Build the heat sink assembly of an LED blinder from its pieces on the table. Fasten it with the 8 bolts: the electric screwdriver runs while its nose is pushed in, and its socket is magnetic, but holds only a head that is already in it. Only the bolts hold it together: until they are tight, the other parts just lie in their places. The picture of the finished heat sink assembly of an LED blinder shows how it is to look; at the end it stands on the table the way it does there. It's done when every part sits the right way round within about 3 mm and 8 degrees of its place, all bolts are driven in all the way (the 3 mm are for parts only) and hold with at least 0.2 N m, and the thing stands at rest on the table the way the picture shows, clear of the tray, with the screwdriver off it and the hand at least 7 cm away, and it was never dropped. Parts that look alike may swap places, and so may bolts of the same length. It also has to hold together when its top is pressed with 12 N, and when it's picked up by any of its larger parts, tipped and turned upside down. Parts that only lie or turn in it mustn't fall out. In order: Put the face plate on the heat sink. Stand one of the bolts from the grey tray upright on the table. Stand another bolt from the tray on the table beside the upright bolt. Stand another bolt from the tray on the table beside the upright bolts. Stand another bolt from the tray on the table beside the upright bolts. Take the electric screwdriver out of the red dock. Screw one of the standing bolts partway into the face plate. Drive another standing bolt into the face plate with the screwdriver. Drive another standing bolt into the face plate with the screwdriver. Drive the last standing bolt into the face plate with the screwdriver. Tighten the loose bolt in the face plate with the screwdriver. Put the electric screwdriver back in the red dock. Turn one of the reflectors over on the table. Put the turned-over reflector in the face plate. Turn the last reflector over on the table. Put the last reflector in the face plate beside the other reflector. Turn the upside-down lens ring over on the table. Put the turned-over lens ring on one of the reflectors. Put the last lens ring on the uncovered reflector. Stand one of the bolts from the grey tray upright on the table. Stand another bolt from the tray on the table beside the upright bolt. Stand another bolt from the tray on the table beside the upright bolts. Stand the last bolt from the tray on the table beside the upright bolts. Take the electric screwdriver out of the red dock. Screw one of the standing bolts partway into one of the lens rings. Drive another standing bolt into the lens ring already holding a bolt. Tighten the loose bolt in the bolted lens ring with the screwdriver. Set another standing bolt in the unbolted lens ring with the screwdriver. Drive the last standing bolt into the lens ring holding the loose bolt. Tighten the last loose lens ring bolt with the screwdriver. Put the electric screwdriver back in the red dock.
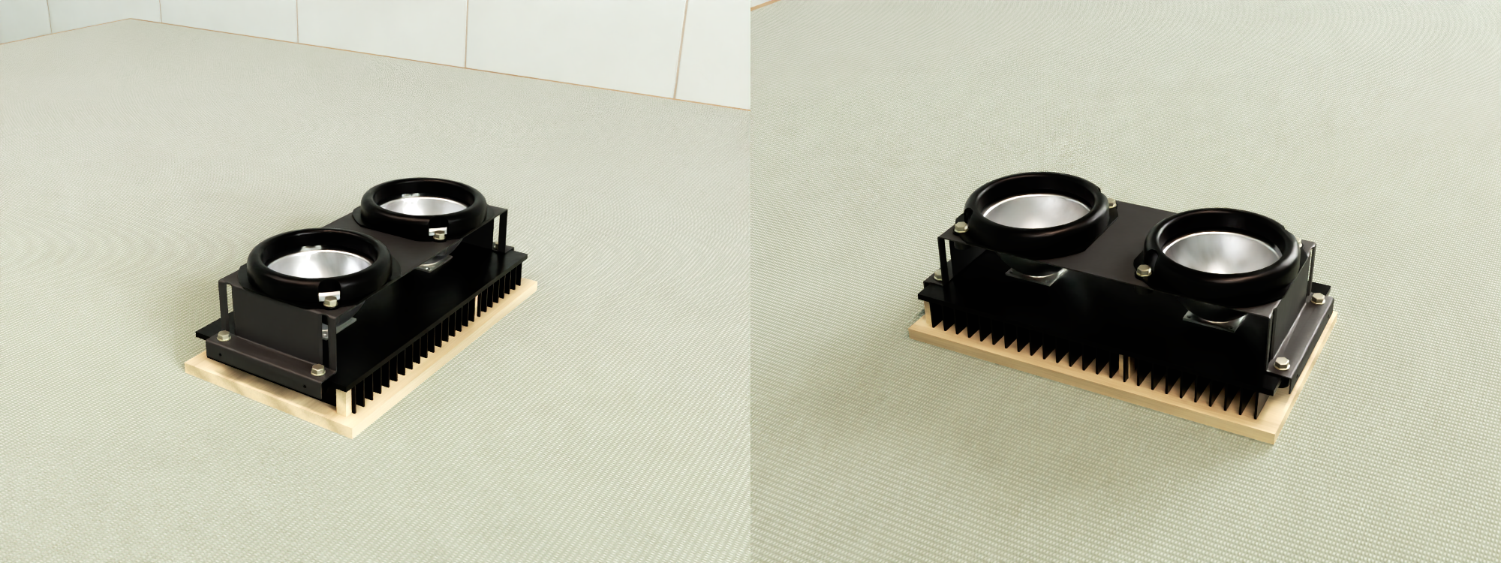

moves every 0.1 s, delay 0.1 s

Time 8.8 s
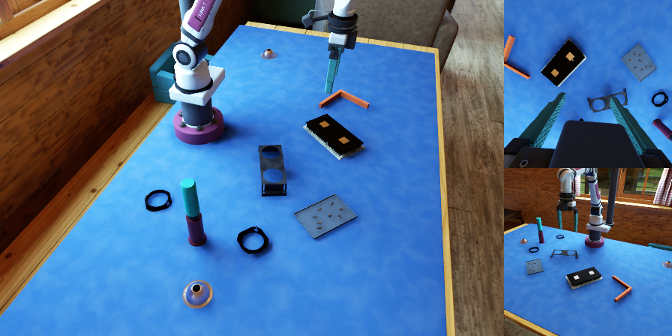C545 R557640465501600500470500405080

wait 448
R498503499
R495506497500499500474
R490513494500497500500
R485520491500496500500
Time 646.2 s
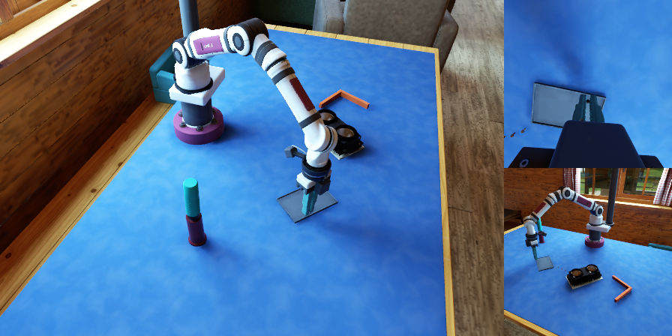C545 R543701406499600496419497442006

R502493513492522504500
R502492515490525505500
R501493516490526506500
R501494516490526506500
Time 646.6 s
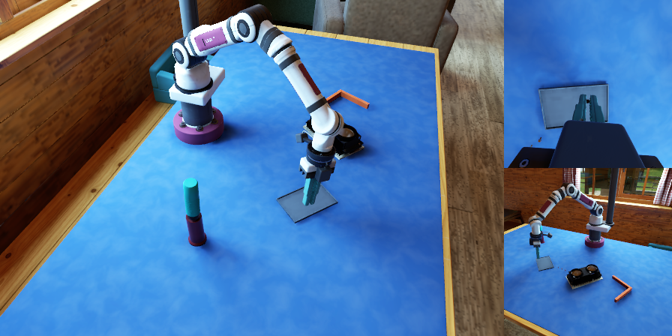C545 R544698411489598485405485472006

R500496517490527505500
R500496517489527505500
R500497517489527506500
R501498518490527506500
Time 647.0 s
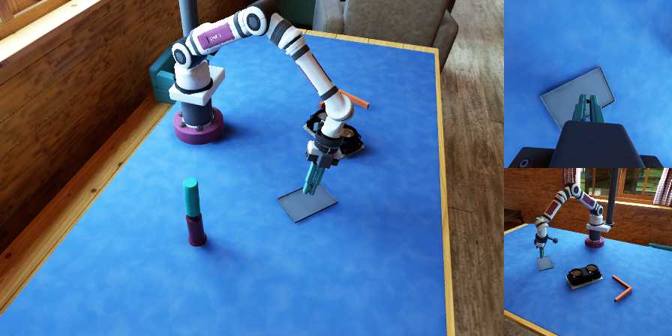C545 R544696418474594477404476512006

R501499517490527505500
R501500518489526505500
R501500518489526505500
R501501519489527505500
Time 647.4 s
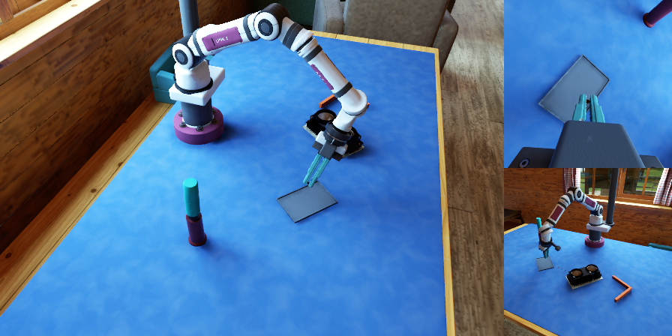C545 R544695425458587476418475551006

R501502519490527505500
R501503519490526506500
R501503519490526506500
R501505520490526505500
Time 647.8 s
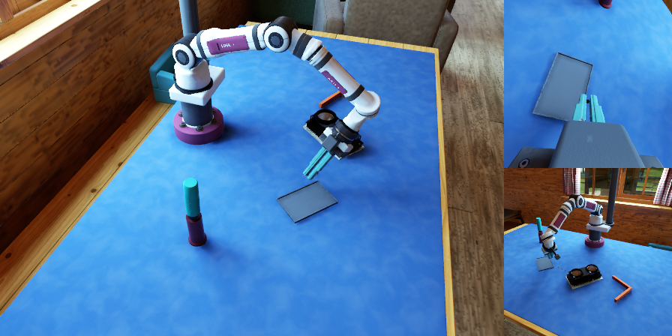C545 R545696433442580482446480582006

R501507521489527505500
R501508520490525505500
R501509518491523505500
R501509515493520504500
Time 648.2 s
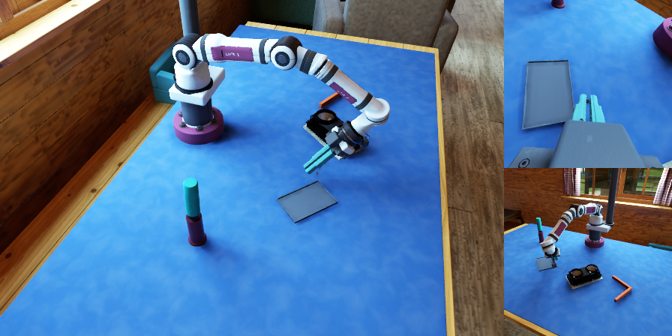C545 R545699441432573494482491598006

R501509512494515503500
R501509508496510502500
R500511504498505501500
R500511501
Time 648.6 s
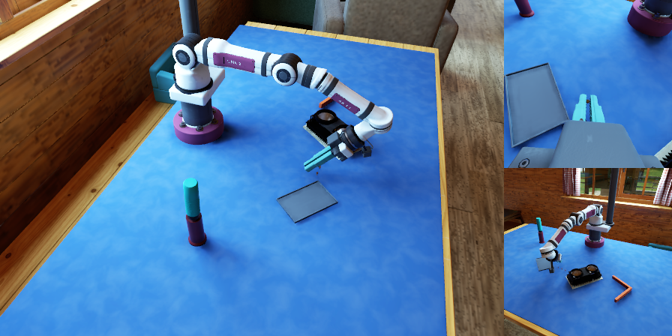C545 R545703446429570502501499600006

R501508500
R501504500500500499500
hold
R500500500
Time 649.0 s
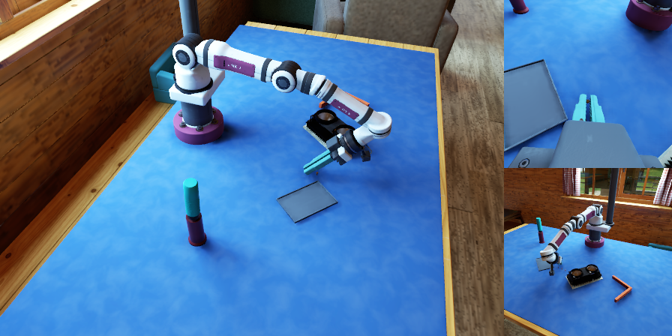C545 R545705446429570502502499600006

hold
hold
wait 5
R500502500
R500504500
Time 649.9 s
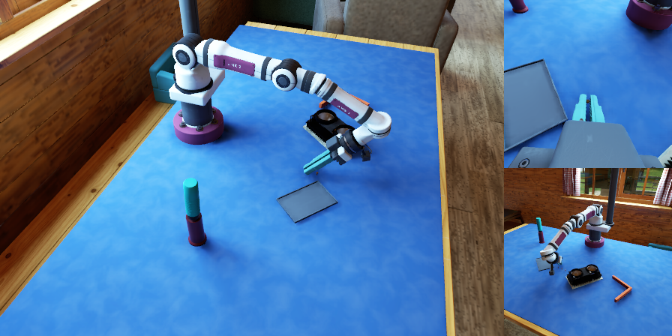C545 R545706446429571502502499600006

hold
R501501500
R501501500
R500501500500500500514
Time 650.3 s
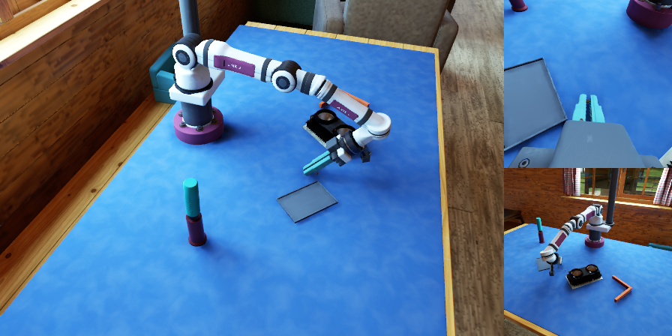C545 R546707446429571502502499600006

R500501500500500500506
hold
hold
hold
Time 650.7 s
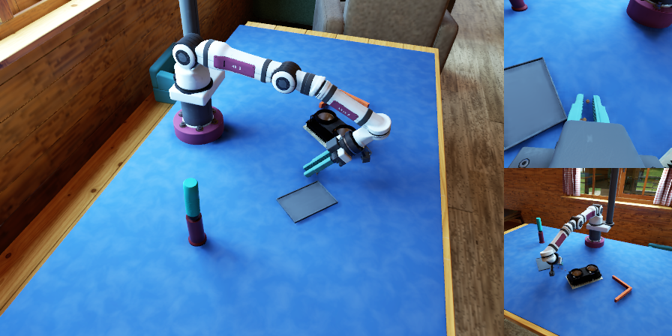C545 R545707446429571502502499600012

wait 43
R500499500
R500497500
R501494499
R502491499499500498500
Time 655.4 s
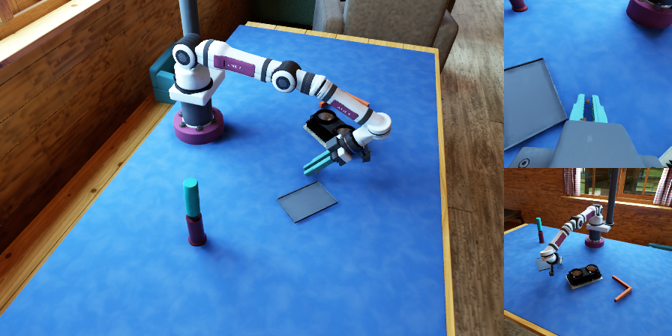C545 R546706446429571502502499600012

R501489498499500496500
R498488495499498496500
R491487489500496497540
R483485483500493498540
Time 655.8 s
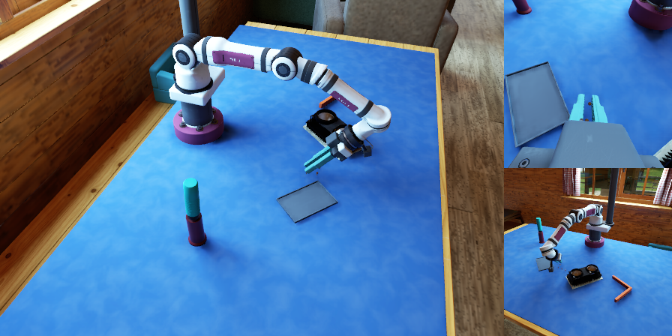C545 R544701443433574500499500600012

R475482477500490498540
R469478472501488498531
R465475469501486499500
R462474467501485499500
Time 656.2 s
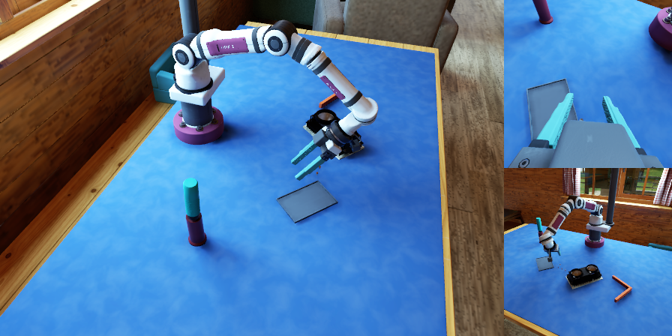C545 R532692432436576490483499599054

R461474467501485499500
R461475468501486499500
R461475468501486499500
R460474468501485499500
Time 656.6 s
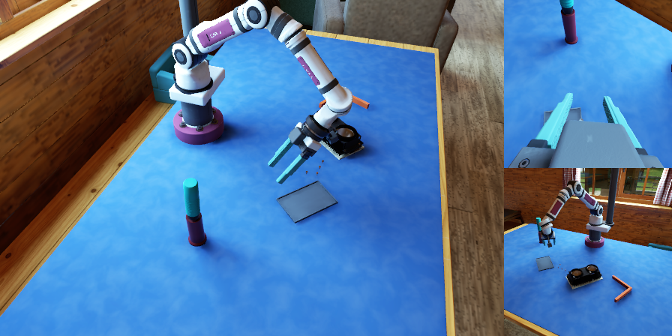C545 R516682419442579479463498593054

R459473469501485499500
R458473470501485499500
R456473471500485499500
R456472472500486500500
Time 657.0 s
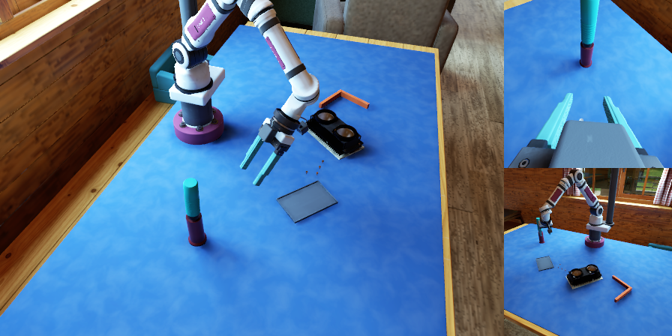C545 R499671407451581468444499583054

R456472473501486500500
R457474473501486499500
R461479475500487499500
R466486478500489500500
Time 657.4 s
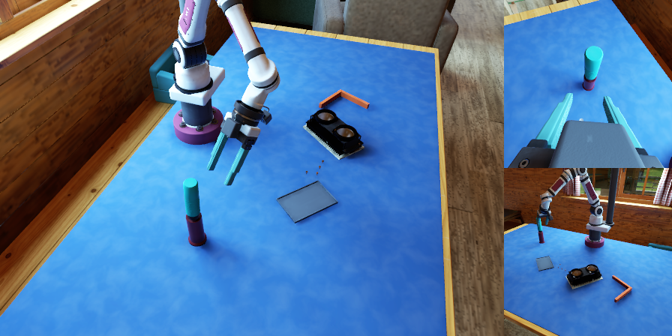C545 R482661396461583461428500570054

R472497481500492501500
R478510482500495501500
R483519484
R487522486
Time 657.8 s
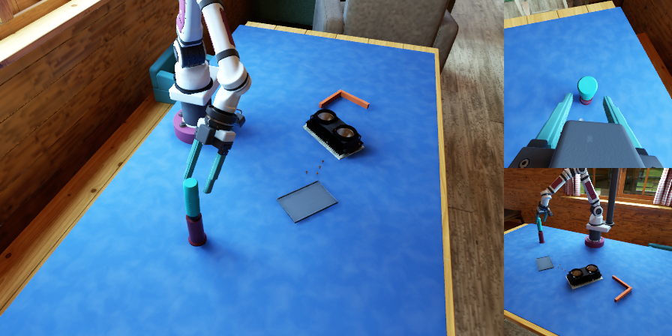C545 R472664389464584458423499564054

R491520489
R495515493
R497509496
hold
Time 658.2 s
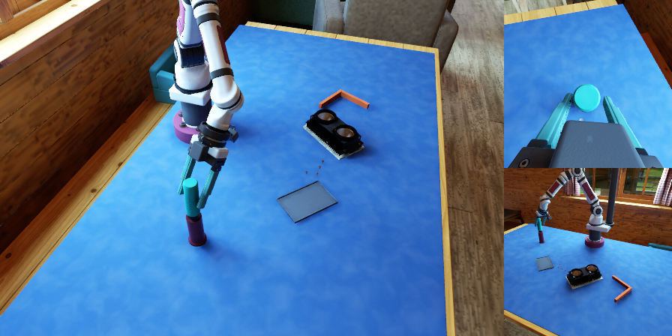C545 R469671386464583458423499564054

R499501499500499500500
hold
hold
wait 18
R499502498
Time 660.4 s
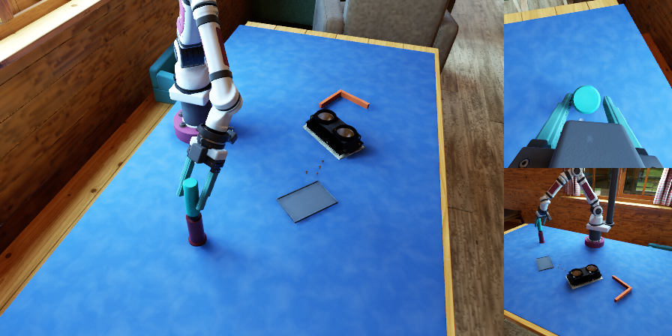C545 R469671386464583458423499563054

R498507496
R498510495
R498510495
R499507496
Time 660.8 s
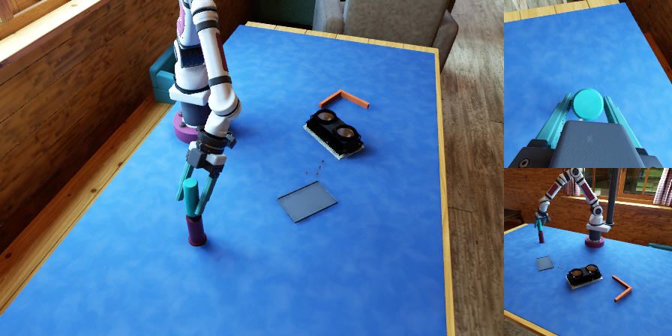C545 R468675384464583458423499564054

hold
hold
R500500500500500500460
R500500500500500500460
R500500500500500500460
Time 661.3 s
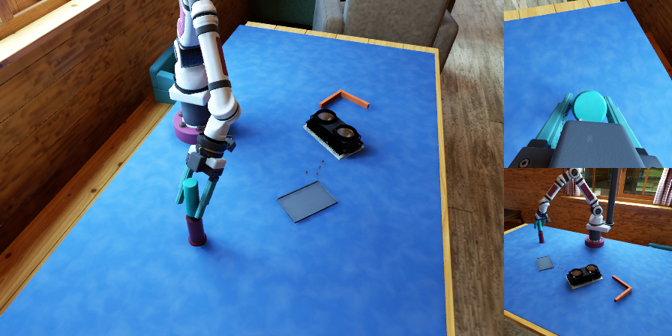C545 R468675383464583458423499563052

R500500500500500500460
R500500500500500500463
hold
hold
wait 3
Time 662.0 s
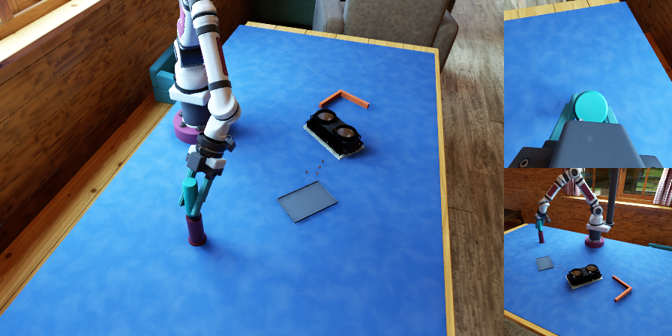C545 R468675384464583458423498564033

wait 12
R501495499
R501487500
R501474500
R500462501
R501454501
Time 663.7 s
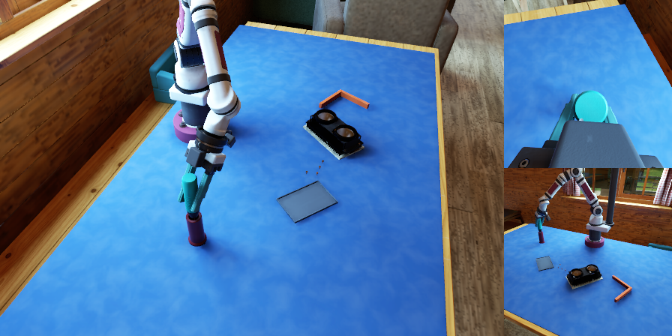C545 R468668384465583458423499563033

R503452502500499500500
R509454505500497500500
R516459509500495500500
R525471514500493501500
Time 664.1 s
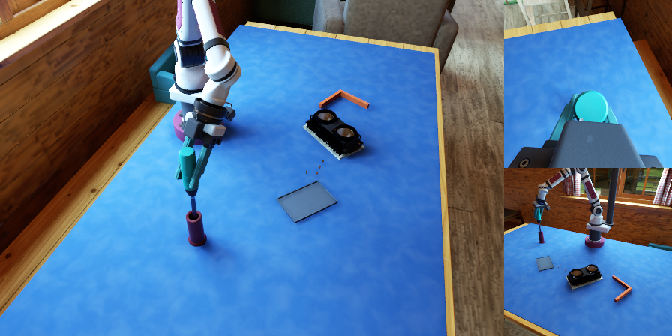C545 R471649385466584457421499561033

R534484518500490500500
R541494523500488500500
R545499526501486500500
R545502529501486500500
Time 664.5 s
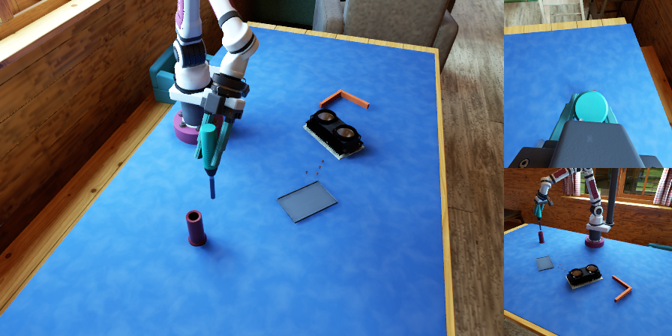C545 R486643394472583452413499549033

R545503530502486499500
R545505530502485499500
R544507530501485499500
R544508532501486499500
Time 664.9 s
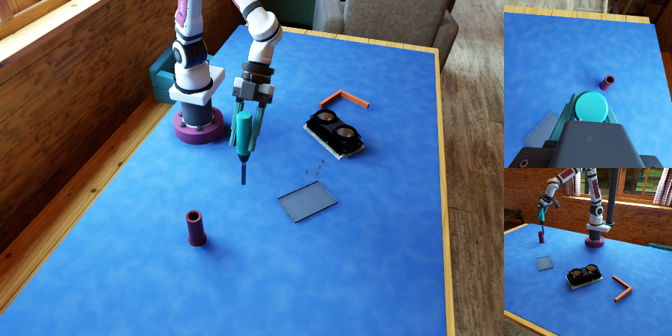C545 R504645406482584448405498530033

R545508533502486499500
R546509534502485500500
R545510535501485500500
R544511535501485499500
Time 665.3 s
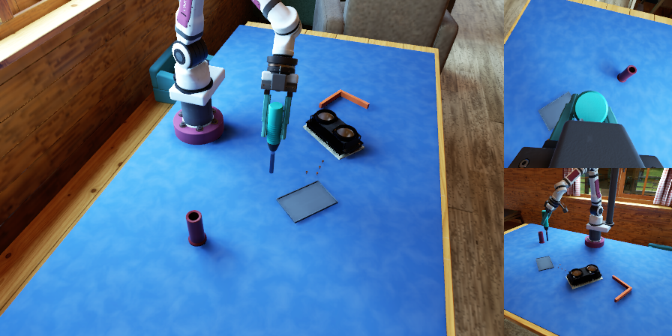C545 R523648419493584446401498510033

R543512534501485499500
R542513534502485499500
R541514536502485499500
R541515536501486499500
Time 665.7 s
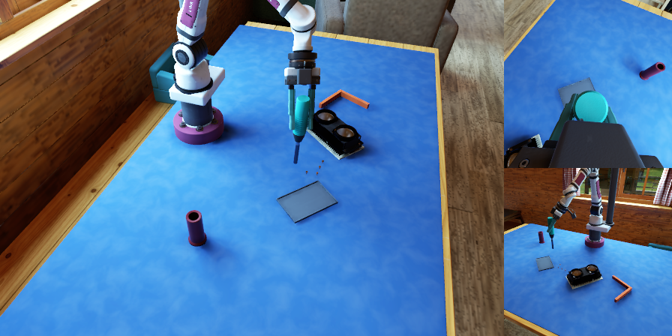C545 R540653434505584447401499489033

R541515535501486500500
R537516533501486500500
R531517531501488499500
R525517525501490499500
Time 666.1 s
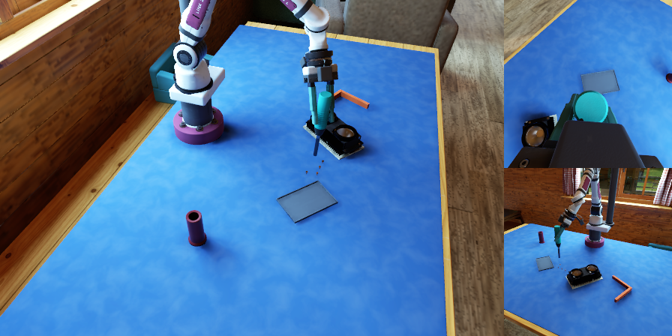C545 R556660448514585449404498471033

R518517519501493500500
R510517511501496500500
R504517505
R501515502
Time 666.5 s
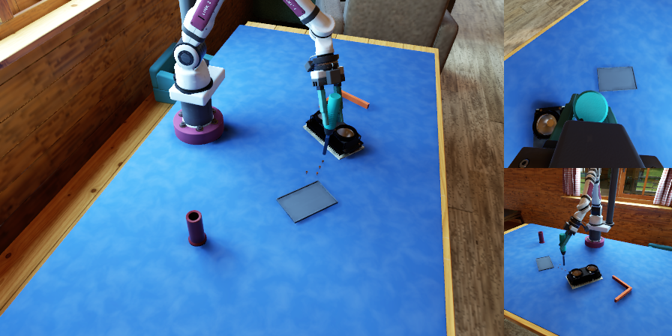C545 R562667454519585451407499463033

R500510501500499500500
R500505500
hold
hold
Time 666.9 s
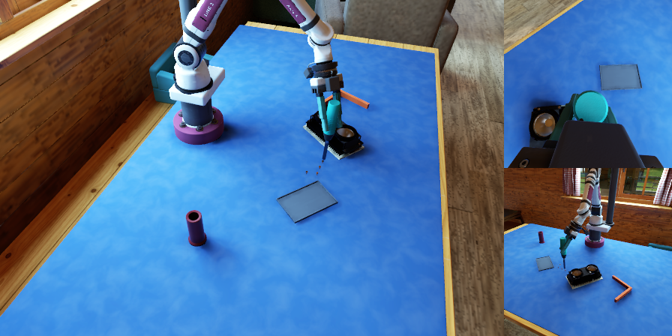C545 R562672454519585451407499462033

hold
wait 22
R500501501
R500503502
R500505503
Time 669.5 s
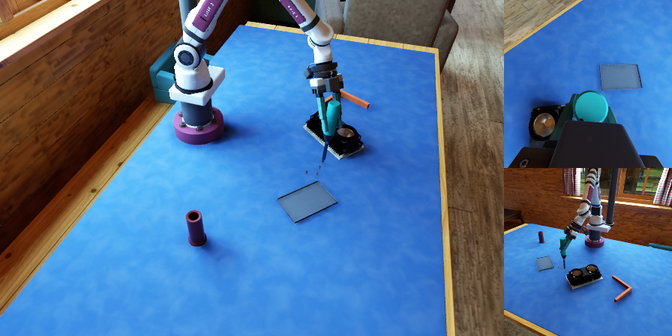C545 R562672455519585451407499462033

R499505503
R499503503
hold
R500500500
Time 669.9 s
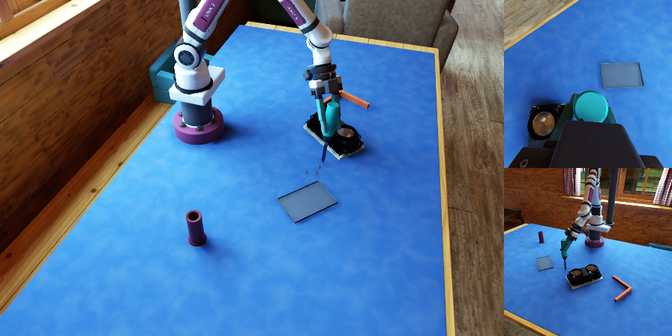C545 R562674456519585451407499462033

hold
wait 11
R500500501
R500501501
hold
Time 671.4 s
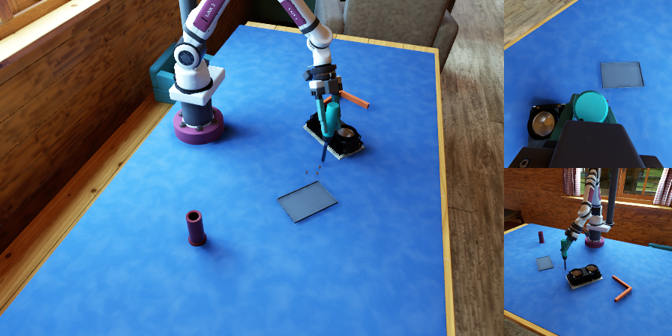C545 R562674456519585451407499462033

hold
R500499500
hold
hold
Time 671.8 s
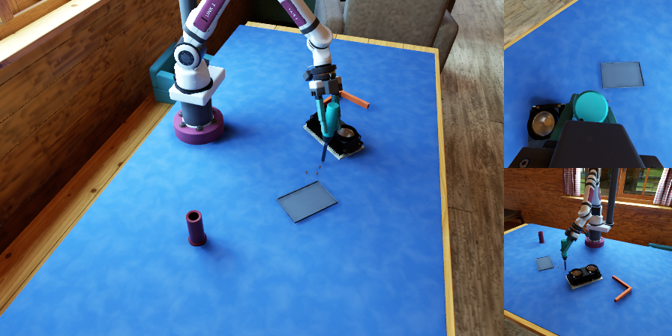C545 R562674456519585451407499462033

hold
hold
hold
hold
hold
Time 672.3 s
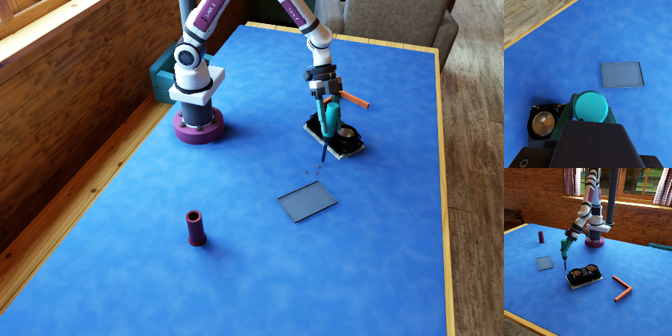C545 R562674456519585451407499462033

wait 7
R500498500
hold
hold
hold
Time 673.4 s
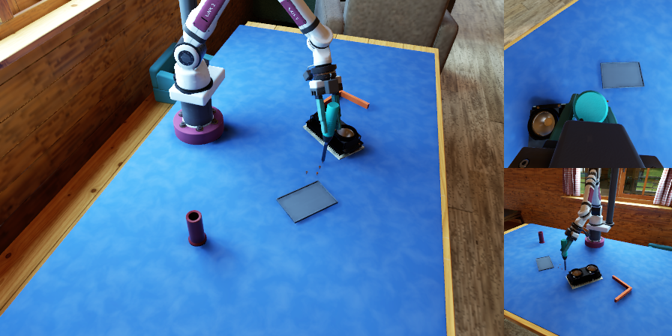C545 R562674456519585451407499462033

hold
hold
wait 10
R500499500500499500500
hold
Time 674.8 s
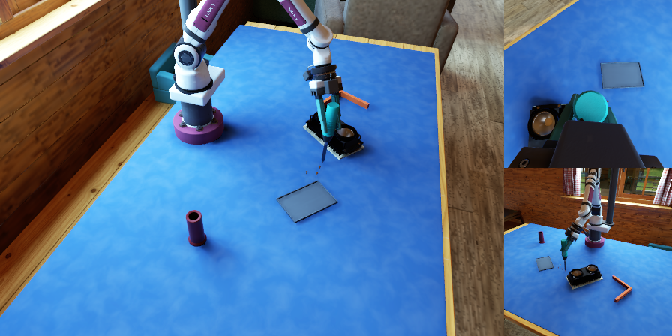C545 R562674456519585451408499462033

hold
hold
R500499500
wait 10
R500500500
R499501500
R499501500
hold
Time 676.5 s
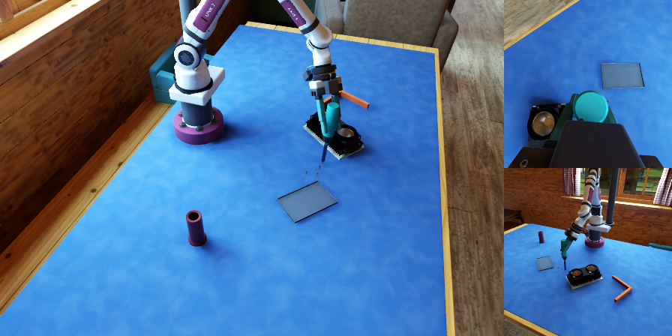C545 R562674455519585451408499461033

hold
hold
hold
R500500500
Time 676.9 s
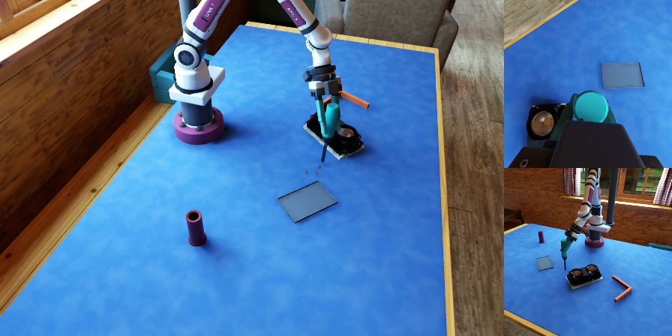C545 R562674455519585451408499461033

hold
R500501501
hold
hold
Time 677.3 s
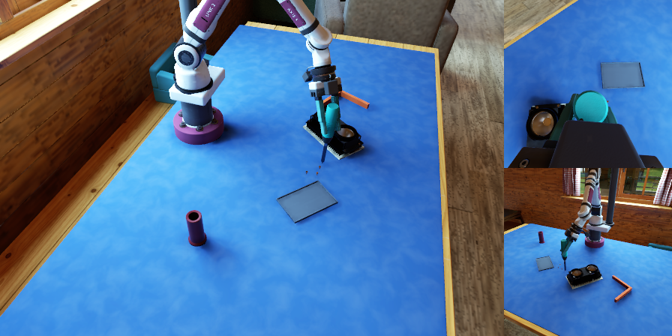C545 R562675456519585451408499461033

hold
hold
hold
hold
hold
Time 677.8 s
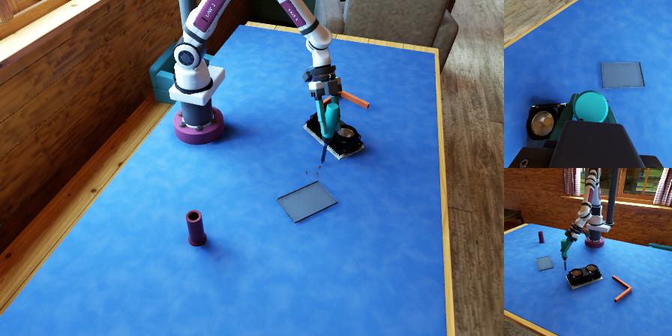C545 R562675456519585451408499461033

hold
hold
hold
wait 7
R500497500
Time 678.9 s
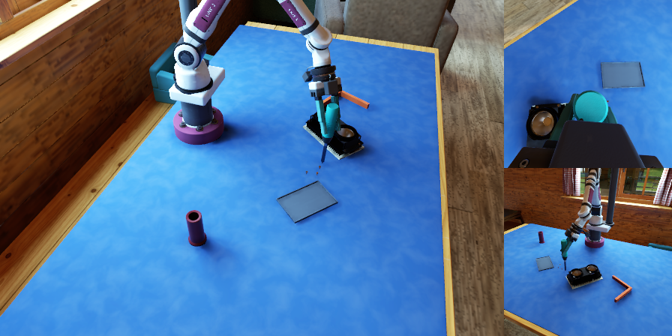C545 R562675456519585451408499461033

R501492500
R503485501500499500500
R505479503500497500500
R511475508500495499500
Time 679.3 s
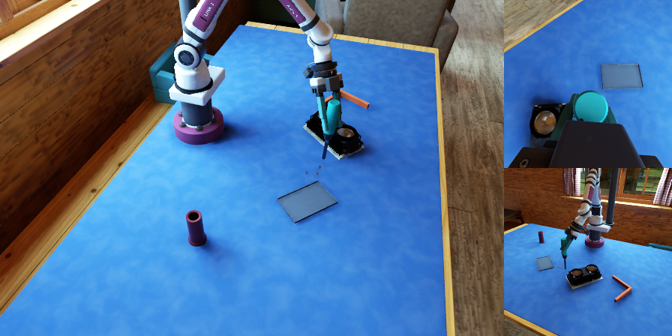C545 R563670456520585452409499460033

R519473513500492500500
R528474518500488500500
R537475522500484500500
R542480523500482499500
